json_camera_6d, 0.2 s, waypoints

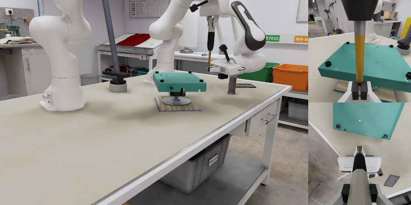R 260 -353 1141, 2 96 29, -28 -27 92, 28. L 267 -155 1201, -96 17 -24, -28 -27 92, 3. Camera 345, 2 -96 -28
{"right": {"position": [0.260, -0.353, 1.141], "rotation": [-0.961, 0.099, -0.259, -0.277, -0.269, 0.923], "gripper": 0.028}, "left": {"position": [0.267, -0.155, 1.201], "rotation": [-0.094, -0.948, -0.305, -0.277, -0.270, 0.922], "gripper": 0.003}}

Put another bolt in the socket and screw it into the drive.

{"right": {"position": [0.260, -0.349, 1.143], "rotation": [-0.961, 0.102, -0.256, -0.275, -0.270, 0.923], "gripper": 0.000}, "left": {"position": [0.266, -0.158, 1.202], "rotation": [-0.013, -0.959, -0.283, -0.285, -0.268, 0.920], "gripper": 0.005}}
